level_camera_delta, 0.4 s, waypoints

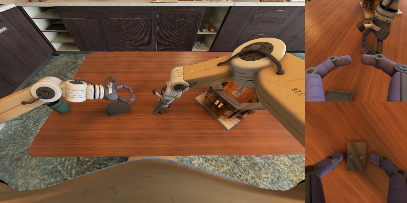R 43 566 336, -19 97 17, 67 0 74, 48, tips 0 -32 146, 0 32 146. L -96 406 329, 79 50 36, 41 0 -91, 15, tips 0 16 130, 0 -16 130. Base. Head 0 55. Camera 585, 0 82 57, 100 0 0

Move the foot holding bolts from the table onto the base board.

R500500500500500500467t500513500i500486499 L500500500500500500499i500500500 B500500500 E500500
